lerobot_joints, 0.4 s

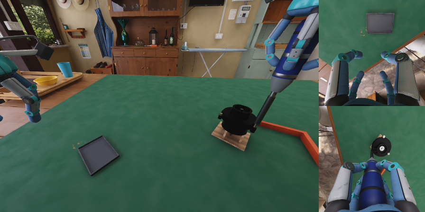R joints 70 65 -52 117 -86 101 -64, 402 -259 255, 0 -1 -100, 65 -76 1, 27, tips 0 -20 122, 21 0 122, 0 20 123, -21 0 122. L joints 65 75 -66 133 -94 83 -18, 338 276 169, 0 0 -100, 0 -100 0, 60, tips 0 36 123, 36 0 123, 0 -37 123, -37 0 123. Torso joints 445. Base. Head 0 32. Camera 167 0 300, 85 0 -53, 0 -100 0
{"right_j1.pos": 70.2, "right_j2.pos": 65.5, "right_j3.pos": -51.8, "right_j4.pos": 117.4, "right_j5.pos": -85.7, "right_j6.pos": 100.6, "right_j7.pos": -64.4, "right_grip.pos": 21, "right_thumb_x.pos": 0.0, "right_thumb_y.pos": -20.5, "right_thumb_z.pos": 122.2, "right_index_x.pos": 20.8, "right_index_y.pos": 0.0, "right_index_z.pos": 121.8, "right_middle_x.pos": 0.0, "right_middle_y.pos": 19.9, "right_middle_z.pos": 122.6, "right_ring_x.pos": -20.9, "right_ring_y.pos": 0.0, "right_ring_z.pos": 121.8, "left_j1.pos": 65.3, "left_j2.pos": 75.2, "left_j3.pos": -66.5, "left_j4.pos": 132.9, "left_j5.pos": -94.1, "left_j6.pos": 83.4, "left_j7.pos": -18.1, "left_grip.pos": 47, "left_thumb_x.pos": 0.0, "left_thumb_y.pos": 36.4, "left_thumb_z.pos": 123.1, "left_index_x.pos": 36.4, "left_index_y.pos": 0.0, "left_index_z.pos": 122.9, "left_middle_x.pos": 0.0, "left_middle_y.pos": -36.5, "left_middle_z.pos": 123.3, "left_ring_x.pos": -36.5, "left_ring_y.pos": 0.0, "left_ring_z.pos": 123.4, "t1.pos": 444.5, "forward.pos": 0.0, "left.pos": 0.0, "turn_left.pos": 0.0, "pan.pos": 0.2, "tilt.pos": 31.6}

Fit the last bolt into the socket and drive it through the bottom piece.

{"right_j1.pos": 69.7, "right_j2.pos": 65.5, "right_j3.pos": -52.0, "right_j4.pos": 117.8, "right_j5.pos": -86.2, "right_j6.pos": 100.2, "right_j7.pos": -64.3, "right_grip.pos": 10, "right_thumb_x.pos": -1.0, "right_thumb_y.pos": 7.5, "right_thumb_z.pos": 104.2, "right_index_x.pos": -18.2, "right_index_y.pos": 5.0, "right_index_z.pos": 90.8, "right_middle_x.pos": -3.0, "right_middle_y.pos": -23.2, "right_middle_z.pos": 83.5, "right_ring_x.pos": 21.1, "right_ring_y.pos": 4.0, "right_ring_z.pos": 85.7, "left_j1.pos": 65.3, "left_j2.pos": 75.3, "left_j3.pos": -66.5, "left_j4.pos": 133.0, "left_j5.pos": -94.1, "left_j6.pos": 83.4, "left_j7.pos": -18.1, "left_grip.pos": 47, "left_thumb_x.pos": 0.0, "left_thumb_y.pos": 36.5, "left_thumb_z.pos": 123.1, "left_index_x.pos": 37.1, "left_index_y.pos": 0.0, "left_index_z.pos": 122.8, "left_middle_x.pos": 0.0, "left_middle_y.pos": -36.7, "left_middle_z.pos": 123.3, "left_ring_x.pos": -36.6, "left_ring_y.pos": 0.0, "left_ring_z.pos": 123.4, "t1.pos": 444.6, "forward.pos": 0.2, "left.pos": 0.0, "turn_left.pos": 0.0, "pan.pos": 0.1, "tilt.pos": 31.6}
